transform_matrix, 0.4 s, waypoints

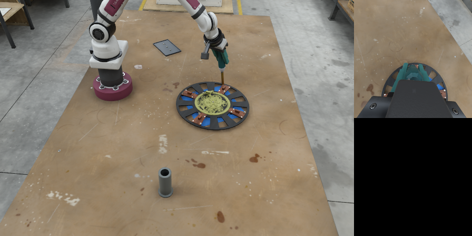R 475 57 910, 32 41 -85, 84 -54 6, 28. Camera 385 -996 1563, -7 72 -69, 100 10 0
matrix: 0.436 0.841 0.320 0.475 0.738 -0.538 0.408 0.057 0.516 0.058 -0.855 0.910; gripper: 0.028

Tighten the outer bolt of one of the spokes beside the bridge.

matrix: 0.436 0.840 0.322 0.475 0.739 -0.539 0.405 0.058 0.514 0.061 -0.855 0.907; gripper: 0.000
